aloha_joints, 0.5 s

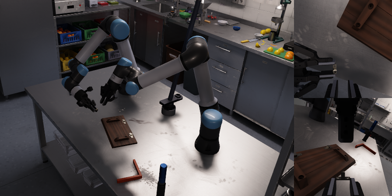R joints -12 19 118 89 30 12, 506 -165 881, -18 93 -33, 86 31 41, 21. L joints 46 19 104 149 103 -122, 459 -110 948, 46 -14 -88, -18 95 -25, 16. Camera 1267 1269 1892, -56 -67 -50, -79 62 5
[0.809, 0.324, 1.816, 2.596, 1.806, -2.137, 0.19, -0.211, 0.339, 2.062, 1.554, 0.522, 0.205, 0.25]

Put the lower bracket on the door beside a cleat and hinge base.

[0.805, 0.351, 1.816, 2.636, 1.804, -2.142, 0.19, -0.186, 0.356, 2.065, 1.511, 0.458, 0.163, 0.01]
